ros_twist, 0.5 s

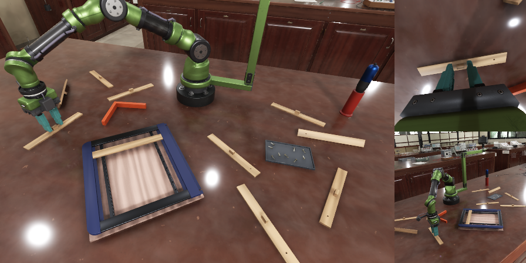R 377 -408 26, 0 0 -100, -99 16 0, 33. Camera 785 231 508, -72 -20 -66, -29 96 2

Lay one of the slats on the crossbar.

twist: {linear: {x: 0.000, y: 0.000, z: -0.013}, angular: {x: 0.00, y: 0.00, z: 0.00}}
gripper: {position: 0.000}
